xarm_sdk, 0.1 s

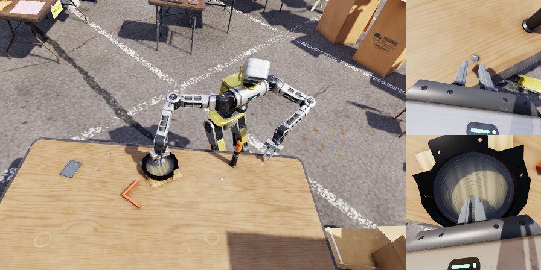R 54 -661 56, 1 0 -100, -11 -99 0, 9. L 383 -23 41, 16 -55 -82, -96 -29 0, 26. Base. Camera 894 -1170 1396, -49 48 -73, 60 79 12
right.set_servo_cartesian([53.9, -661.1, 55.9, -179.8, -0.6, -6.6])
right.set_gripper_position(69)
left.set_servo_cartesian([383.0, -22.8, 41.3, 179.7, -35.1, -73.0])
left.set_gripper_position(198)
base.move(0.0, 0.0, 0.0)

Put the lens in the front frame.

right.set_servo_cartesian([35.9, -663.5, 55.9, -179.8, -0.6, -6.9])
right.set_gripper_position(2)
left.set_servo_cartesian([382.9, -22.8, 42.2, 179.9, -35.2, -73.3])
base.move(-0.1, 0.0, 0.0)
